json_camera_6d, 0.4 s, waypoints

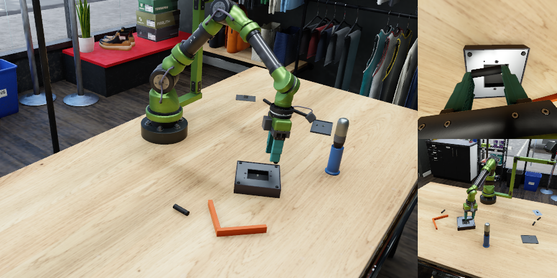R 193 44 1277, -12 91 40, 8 41 -91, 48. Camera 732, 5 -88 -48
{"arm": {"position": [0.193, 0.044, 1.277], "rotation": [0.990, 0.075, 0.122, 0.081, 0.409, -0.909], "gripper": 0.048}}

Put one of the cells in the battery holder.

{"arm": {"position": [0.167, 0.073, 1.266], "rotation": [0.991, 0.108, -0.073, -0.110, 0.389, -0.915], "gripper": 0.038}}
